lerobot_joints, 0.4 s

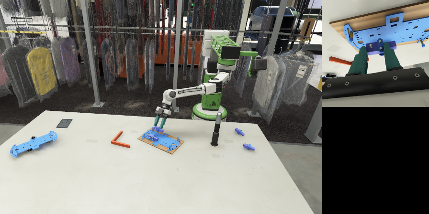R joints 15 95 99 57 -72 -61 -51, 876 -509 73, 51 -27 -82, 48 88 0, 37. Torso joints 242. Base. Camera 2006 -404 810, -88 -7 -46, -9 100 2
{"j1.pos": 15.2, "j2.pos": 94.6, "j3.pos": 98.8, "j4.pos": 56.7, "j5.pos": -72.4, "j6.pos": -60.7, "j7.pos": -50.7, "grip.pos": 40, "t1.pos": 242.1, "forward.pos": 0.0, "left.pos": 0.0, "turn_left.pos": 0.0}

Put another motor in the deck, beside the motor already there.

{"j1.pos": 15.3, "j2.pos": 94.2, "j3.pos": 98.8, "j4.pos": 56.5, "j5.pos": -72.0, "j6.pos": -60.5, "j7.pos": -50.7, "grip.pos": 27, "t1.pos": 242.1, "forward.pos": 0.0, "left.pos": 0.0, "turn_left.pos": 0.0}
